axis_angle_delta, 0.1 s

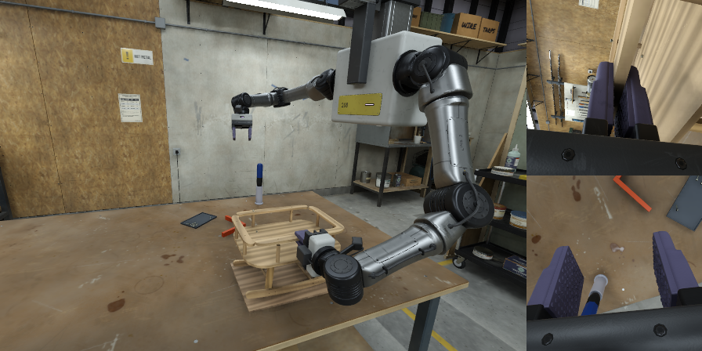R 399 -375 400, 11 40 -91, 96 -26 0, 60. L 421 214 197, -6 -100 3, 0 -3 -100, 6. Base. Camera 758 720 519, -38 -89 -25, -92 39 3

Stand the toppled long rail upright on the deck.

right position: 0.0 0.0 0.0
left position: 0.0 -0.1 -0.3; rotation: -0.95 -0.21 0.25 0.1; gripper: 0.0
base: 0.0 0.0 0.0
